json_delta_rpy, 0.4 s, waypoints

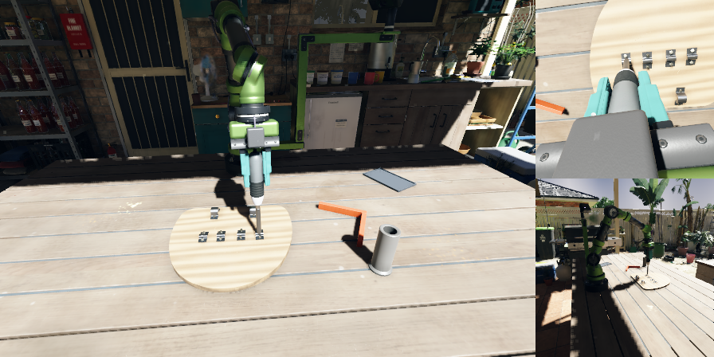R 439 34 174, 16 1 -99, 8 -100 0, 32. Camera 906 29 422, -88 5 -47, 7 100 -2

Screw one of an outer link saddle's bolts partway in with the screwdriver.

{"arm": {"position": {"x": 3.5, "y": 0.3, "z": 2.0}, "rotation": {"roll": -0.4, "pitch": -0.3, "yaw": 0.5}, "grip": 0.00}}
